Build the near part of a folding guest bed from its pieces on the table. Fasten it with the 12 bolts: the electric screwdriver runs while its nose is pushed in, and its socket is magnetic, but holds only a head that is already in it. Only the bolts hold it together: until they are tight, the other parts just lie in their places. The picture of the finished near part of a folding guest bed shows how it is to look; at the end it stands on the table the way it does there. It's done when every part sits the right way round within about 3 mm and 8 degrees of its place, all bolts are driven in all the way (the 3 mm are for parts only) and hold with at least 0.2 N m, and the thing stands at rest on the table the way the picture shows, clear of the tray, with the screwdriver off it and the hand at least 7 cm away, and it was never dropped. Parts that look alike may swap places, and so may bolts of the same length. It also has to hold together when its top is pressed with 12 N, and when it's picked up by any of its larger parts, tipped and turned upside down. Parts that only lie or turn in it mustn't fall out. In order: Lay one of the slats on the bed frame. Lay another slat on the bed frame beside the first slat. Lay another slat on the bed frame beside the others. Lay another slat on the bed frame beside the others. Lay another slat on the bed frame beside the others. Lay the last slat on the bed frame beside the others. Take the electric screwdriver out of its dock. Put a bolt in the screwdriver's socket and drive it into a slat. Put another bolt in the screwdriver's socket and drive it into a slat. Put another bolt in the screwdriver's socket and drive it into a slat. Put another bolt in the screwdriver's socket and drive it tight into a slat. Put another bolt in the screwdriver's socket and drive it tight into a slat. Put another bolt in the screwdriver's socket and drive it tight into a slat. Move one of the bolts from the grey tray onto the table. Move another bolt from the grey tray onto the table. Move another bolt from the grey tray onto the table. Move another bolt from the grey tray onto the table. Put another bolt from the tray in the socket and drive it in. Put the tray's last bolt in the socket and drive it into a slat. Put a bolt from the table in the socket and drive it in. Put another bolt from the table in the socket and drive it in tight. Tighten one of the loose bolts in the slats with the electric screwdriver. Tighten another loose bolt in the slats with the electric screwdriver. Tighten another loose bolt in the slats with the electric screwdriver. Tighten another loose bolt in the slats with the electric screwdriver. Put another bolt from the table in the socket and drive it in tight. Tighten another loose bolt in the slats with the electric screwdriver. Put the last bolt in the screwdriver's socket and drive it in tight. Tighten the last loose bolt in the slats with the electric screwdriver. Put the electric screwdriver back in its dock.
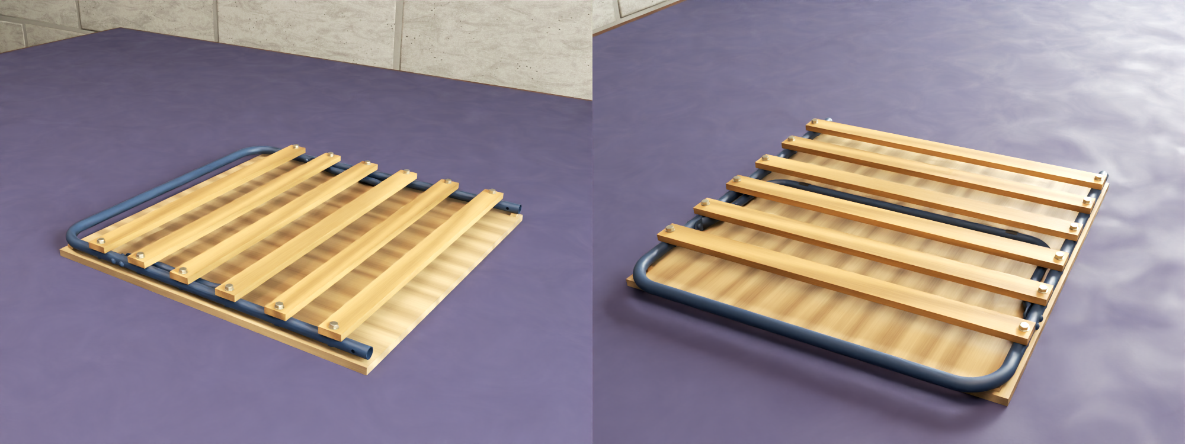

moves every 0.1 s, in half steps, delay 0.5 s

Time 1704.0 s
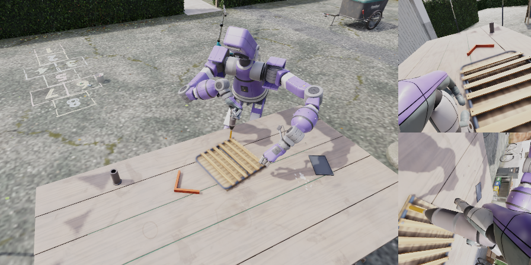C540 R544718530479564426596527495000t571593579i521535582m504537572r488543547e476713599 L582746480480595524576500565004t518467606i518439608m506456574r490460566e652683542

R500500496
R505500496
R506500499
R504500503
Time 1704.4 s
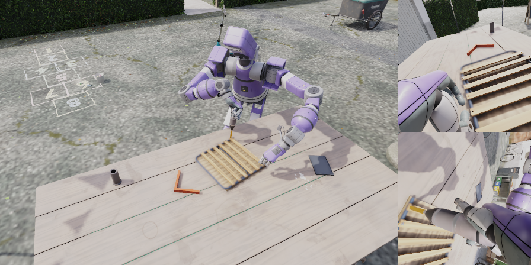C540 R543718531479564426596527495000t571593579i521535582m505537572r488543547e476713600 L582746480479595524576500565004t518467606i518439608m506456574r490460566e652683542

R500498504
hold
R498500501
hold
